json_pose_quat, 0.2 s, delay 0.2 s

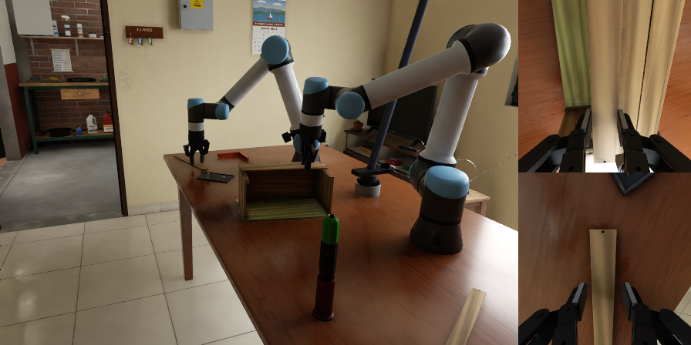R 584 -577 39, 0 0 -100, 95 30 0, 46. L 331 60 184, -4 -18 -98, -20 -96 19, 31. Camera 963 1176 561, -36 -88 -31, -93 37 2
{"right": {"position": [0.584, -0.577, 0.039], "rotation": [0.001, -0.591, -0.807, -0.001], "gripper": 0.046}, "left": {"position": [0.331, 0.060, 0.184], "rotation": [0.093, 0.990, -0.101, -0.013], "gripper": 0.031}}

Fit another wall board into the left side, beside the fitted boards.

{"left": {"position": [0.331, 0.060, 0.179], "rotation": [0.094, 0.990, -0.101, -0.012], "gripper": 0.021}}
